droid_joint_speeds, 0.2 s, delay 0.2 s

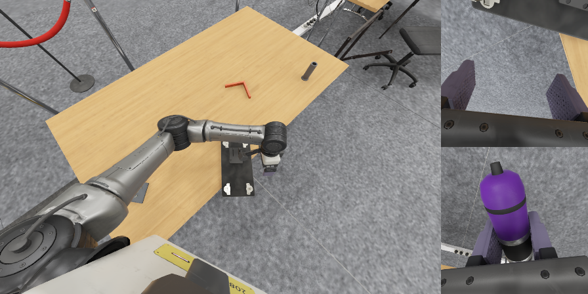R joints -35 140 -65 113 46 25 -35, 165 -652 996, 0 -1 -100, -98 -21 0, 36. L joints 59 8 -75 93 68 -92 14, 436 -82 921, -13 -16 -98, 89 41 -18, 94. Torso joints 382. Base. Head 23 68. Camera 212 22 1505, 34 14 -93, 39 -92 0

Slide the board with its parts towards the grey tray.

[0.00, 0.00, 0.00, 0.00, 0.00, 0.00, 0.00, 1.00, -0.07, -0.13, -0.24, -0.27, -0.32, 0.11, -0.05, 0.00, 0.000, 0.000, 0.000, 0.00, 0.00, 0.00]
